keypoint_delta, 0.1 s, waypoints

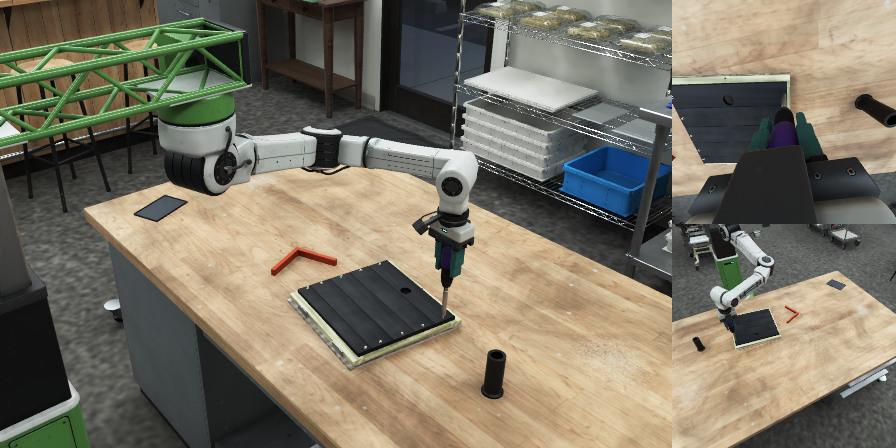R 252 898 1386, 0 100 1, 63 1 -78, 35. Base. Camera 1077, 0 49 87, 100 1 0

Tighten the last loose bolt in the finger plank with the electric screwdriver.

R500500502522501472478500525 B500500500
